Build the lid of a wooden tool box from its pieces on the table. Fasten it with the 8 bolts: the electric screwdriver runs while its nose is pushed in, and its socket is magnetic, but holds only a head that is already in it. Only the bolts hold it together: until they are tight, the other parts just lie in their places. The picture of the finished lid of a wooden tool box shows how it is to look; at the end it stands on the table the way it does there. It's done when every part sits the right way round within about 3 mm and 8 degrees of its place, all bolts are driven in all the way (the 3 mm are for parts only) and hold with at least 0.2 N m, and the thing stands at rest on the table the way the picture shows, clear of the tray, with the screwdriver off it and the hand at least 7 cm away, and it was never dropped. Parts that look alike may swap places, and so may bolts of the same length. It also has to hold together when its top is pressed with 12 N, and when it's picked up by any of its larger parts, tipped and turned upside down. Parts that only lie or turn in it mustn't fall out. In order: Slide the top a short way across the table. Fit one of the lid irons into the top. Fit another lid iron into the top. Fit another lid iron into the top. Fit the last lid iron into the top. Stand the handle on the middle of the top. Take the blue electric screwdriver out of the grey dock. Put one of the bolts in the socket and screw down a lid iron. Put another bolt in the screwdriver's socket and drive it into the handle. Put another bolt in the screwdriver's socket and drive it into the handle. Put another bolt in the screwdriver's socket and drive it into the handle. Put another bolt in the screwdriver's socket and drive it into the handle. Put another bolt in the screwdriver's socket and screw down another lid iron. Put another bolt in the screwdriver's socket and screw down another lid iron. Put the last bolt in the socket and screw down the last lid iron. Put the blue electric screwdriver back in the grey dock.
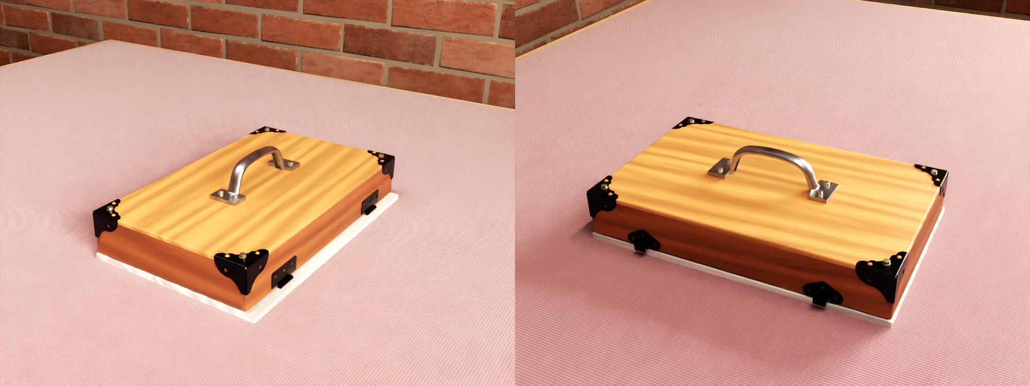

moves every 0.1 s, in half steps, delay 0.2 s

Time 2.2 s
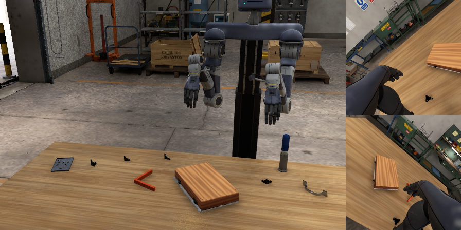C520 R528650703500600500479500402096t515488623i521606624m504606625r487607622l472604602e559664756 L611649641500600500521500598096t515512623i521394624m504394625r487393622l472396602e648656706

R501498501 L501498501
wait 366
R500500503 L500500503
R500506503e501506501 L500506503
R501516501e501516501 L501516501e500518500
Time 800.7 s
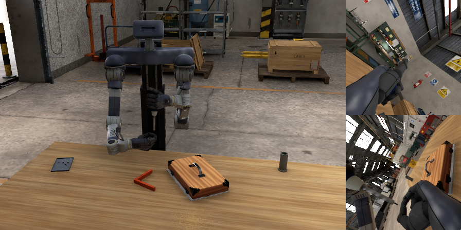C520 R474690687571482568570505429000t518540605i520550608m507545563r490543556l478542551e407698748 L460635691403487522520516597000t564404580i522462574m505464574r489466573l471454576e511702761

R506488481513500504500 L516482482500496497500
R507486477516500506500 L532500461500492497500
R508484470519500506500 L546514445500488497500
R511482464522502506500 L556520435500486497500
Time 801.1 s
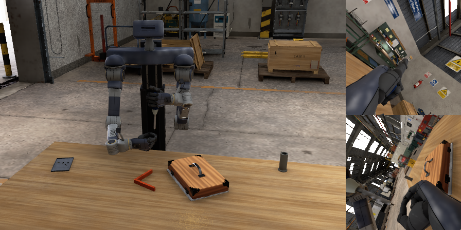C520 R474688684571478567570512429000t518540605i520550608m507545563r490543556l478542551e407697744 L463633687403488520519515597000t564404580i522462574m505464574r489466573l471454576e511701756

R512478462525502509500e494482468 L560524427500486497500
R512478460527502508500 L560524427499484499500
R510478458527502508500 L560524427500484497500
R510478458527500508500 L560524427500484497500i500499494
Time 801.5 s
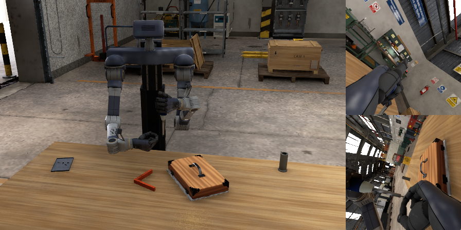C520 R477683674574470561568530433000t518540605i520550608m507545563r490543556l478542551e407693738 L477639670401488509507515599000t564404580i522462574m505464574r489466573l471454576e512699750

R510476458527502508500 L561524429500484497500
R510474458527502508500 L560524427500484497500
R510474458527502508500 L560524427500484497500
R510476458527502508500 L558524426501484496500
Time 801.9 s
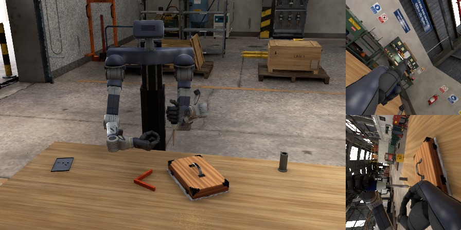C520 R479679665576463554565546439000t518540605i520550608m507545563r490543556l478542551e408688730 L488644655401489499498515599000t564404580i522462574m505464574r489466573l471454576e514696741

R512478460526500507500 L558522426501484496500
R512478462526500507500 L558522426500484497500
R509478465523502507500 L558522429501484499500
R507480468520502507500 L554520433503486497500
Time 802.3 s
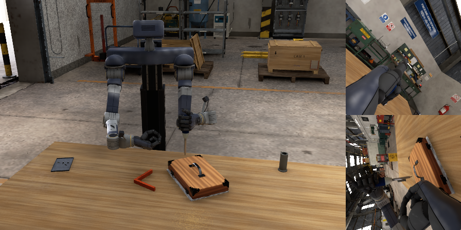C520 R482674655578457546562561450000t518540605i520550608m507545563r490543556l478542551e409681722 L502650637401491488487515598000t564404580i522462574m505464574r489466573l471454576e517690732

R506482473519502506500 L545520444501488496500r500498493
R506484476517502505500 L536524457500488497500
R505486480516500503500 L524532470
R502486483513500504500 L509538487501496499500
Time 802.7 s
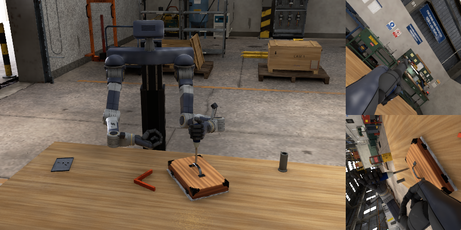C520 R484670647581455537558571460000t518540605i520550608m507545563r490543556l478542551e411674716 L513655623403491479478514596000t564404580i522462574m505464574r489466573l471454576e521684725

R502488486510502504500 L501536499
R502490491509500502500 L497530503
R501492496 L497518503
R500494500501500501500 L497506503
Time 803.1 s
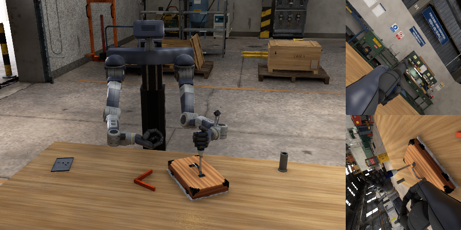C520 R485668643582454533556576467000t518540605i520550608m507545563r490543556l478542551e412669713 L516664619403491476475514596000t564404580i522462574m505464574r489466573l471454576e522684725

hold
hold
hold
hold
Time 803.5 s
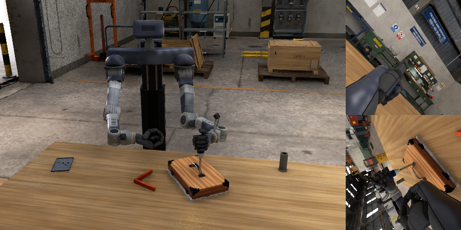C520 R485668642583454532555577468000t518540605i520550608m507545563r490543556l478542551e412668712 L516666619403491476475514596000t564404580i522462574m505464574r489466573l471454576e522685725

hold
hold
hold
hold
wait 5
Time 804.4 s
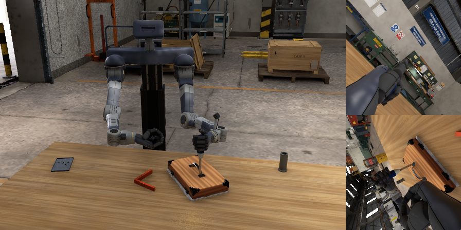C520 R485668642583454532555577468000t518540605i520550608m507545563r490543556l478542551e412668712 L516666619403491476475514596000t564404580i522462574m505464574r489466573l471454576e522685725

hold
hold
hold
hold
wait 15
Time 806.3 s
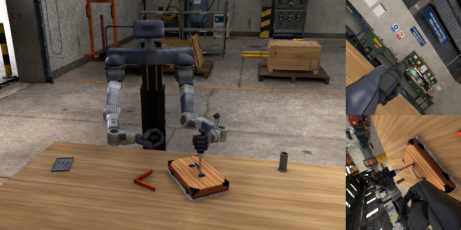C520 R485668642583454532555577468000t518540605i520550608m507545563r490543556l478542551e412668712 L516666619403491476475514596000t564404580i522462574m505464574r489466573l471454576e522685725

hold
hold
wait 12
L499500504
L497502506
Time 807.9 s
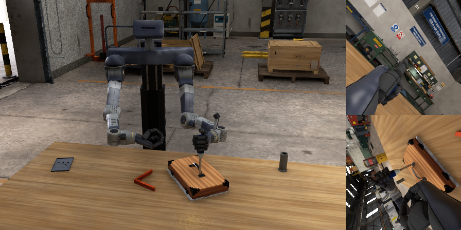C520 R485668642583454532555577468000t518540605i520550608m507545563r490543556l478542551e412668712 L516666619403491476475514596000t564404580i522462574m505464574r489466573l471454576e522685725

L497502506
L497500506
L497500503
L499502501
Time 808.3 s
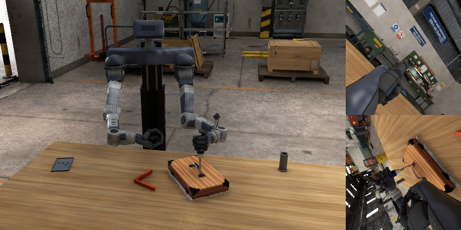C520 R485668642583454532555577468000t518540605i520550608m507545563r490543556l478542551e412668712 L515667620403491476475514596000t564404580i522462574m505464574r489466573l471454576e521685725

L499502501
hold
L497500503
L499500504
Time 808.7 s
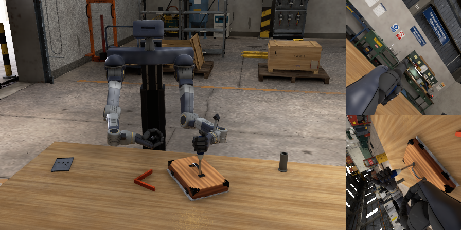C520 R485668642583454532555577468000t518540605i520550608m507545563r490543556l478542551e412668712 L515668620403491476475514596000t564404580i522462574m505464574r489466573l471454576e522685725

hold
hold
Li500499494
hold
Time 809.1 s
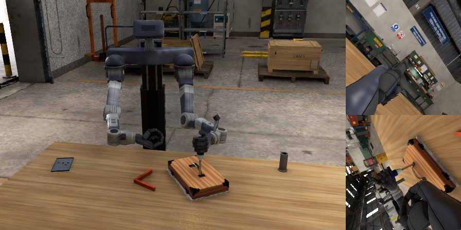C520 R485668642583454532555577468000t518540605i520550608m507545563r490543556l478542551e412668712 L516668620403491476475514596000t564404580i522462574m505464574r489466573l471454576e522685725

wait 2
L499500501
L499504501
L497504503
L497504503
L499506501
L499508501
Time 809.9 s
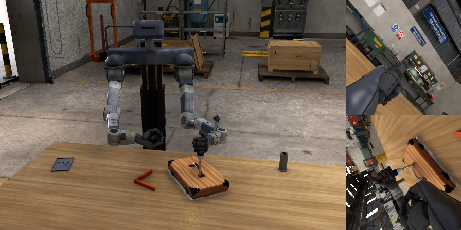C520 R485668642583454532555577468000t518540605i520550608m507545563r490543556l478542551e412668712 L515669620403492476475514596000t564404580i522462574m505464574r489466573l471455576e522685725

hold
hold
L500508503
hold
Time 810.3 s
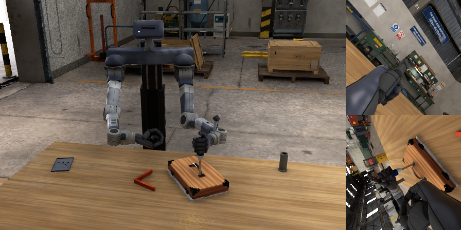C520 R485668642583454532555577468000t518540605i520550608m507545563r490543556l478542551e412668712 L515669620403492476475514596000t564404580i522462574m505464574r489466573l471455576e522685725

hold
hold
L499508501
hold
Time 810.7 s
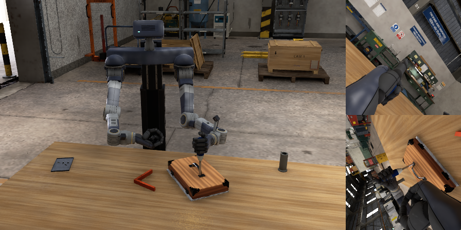C520 R485667642583454532555577468000t518540605i520550608m507545563r490543556l478542551e412668712 L515669620403492476475514596000t564404580i522462574m505464574r489466573l471455576e522685725

L500508503
hold
L500510503
hold
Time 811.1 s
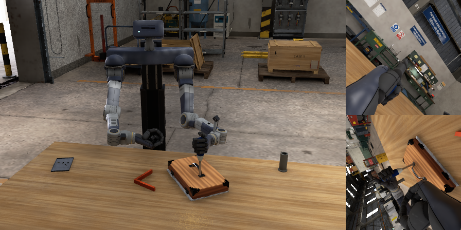C520 R485667642583454532555577468000t518540605i520550608m507545563r490543556l478542551e412668712 L515670620403492476475514596000t564404580i522462574m505464574r489466573l471455576e522685725

hold
hold
hold
hold
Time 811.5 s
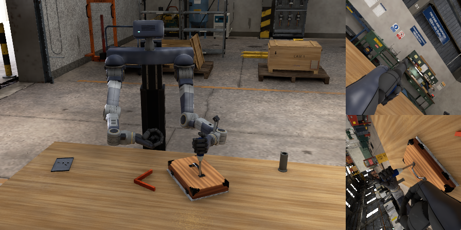C520 R485667642583454532555577468000t518540605i520550608m507545563r490543556l478542551e412668712 L515670620403492476475514596000t564404580i522462574m505464574r489466573l471455576e522685725

hold
hold
L501508501
hold
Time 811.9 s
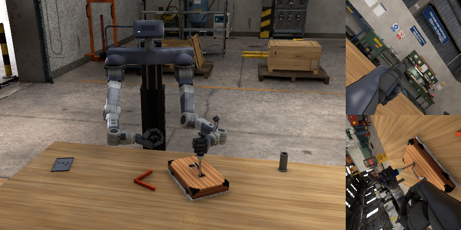C520 R485667642583454532555577468000t518540605i520550608m507545563r490543556l478542551e412668712 L515670620403492476475514596000t564404580i522462574m505464574r489466573l471455576e522685725

L500508503
hold
L500510503
hold
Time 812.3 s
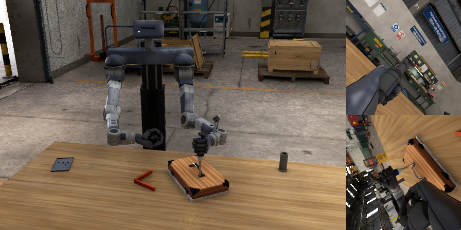C520 R485667642583454532555577468000t518540605i520550608m507545563r490543556l478542551e412668712 L515670620403492476475514596000t564404580i522462574m505464574r489466573l471455576e522685725

hold
hold
hold
L500506503
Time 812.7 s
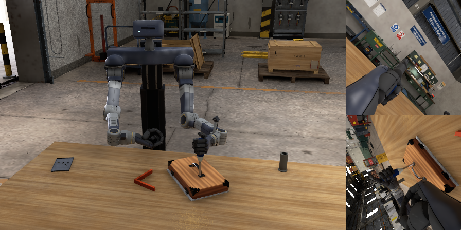C520 R485667642583454532555577468000t518540605i520550608m507545563r490543556l478542551e412668712 L515670620403492476475514596000t564404580i522462574m505464574r489466573l471455576e522685725

hold
hold
L501508501
hold
